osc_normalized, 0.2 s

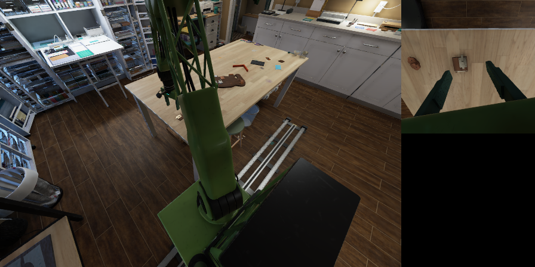R 673 -182 105, 0 0 -100, 95 31 0, 75. Base. Camera -1 146 710, 48 -41 -78, -65 -76 0

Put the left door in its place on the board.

[0.000, 0.000, 0.000, 0.000, 0.000, 0.000, -0.44, -0.023, 0.261, -0.152]
